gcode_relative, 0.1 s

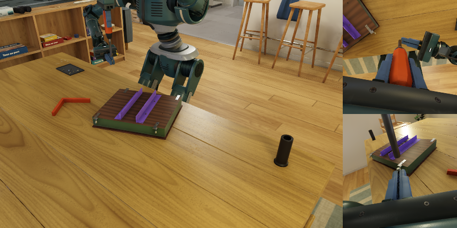R 325 -67 134, 33 91 -23, 94 -34 0, 2. L 336 -51 326, 0 0 -100, -36 -93 0, 30. Base. Camera 1159 1033 661, -65 -55 -52, -65 76 0

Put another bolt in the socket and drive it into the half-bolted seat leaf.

T1 G91 G1 X1.2 Y1.0 Z0.5 A0.0 B0.0 C0.0 S0.0
T2 G91 G1 X0.4 Y0.1 Z-1.4 A0.0 B0.0 C0.0 S1.0
